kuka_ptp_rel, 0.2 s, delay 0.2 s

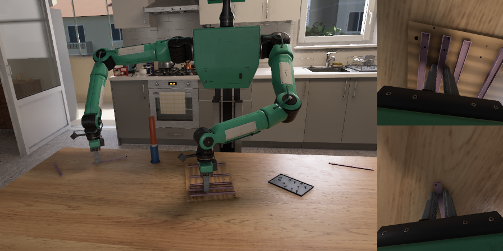R joints 59 84 -105 90 -94 44 68, 382 -634 13, 1 1 -100, -87 -49 -1, 14. L joints 56 3 -83 66 -124 80 -15, 588 -64 20, 1 0 -100, -98 -21 -1, 13. Torso joints 724. Base. Camera 1550 51 606, -93 -17 -32, -17 99 -4

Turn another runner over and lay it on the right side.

R: GRIP(11.6)
L: PTP_REL {A1 0.22, A2 0.01, A3 0.01, A4 0.04, A5 0.25, A6 0.19, A7 -0.51}
L: GRIP(11.5)
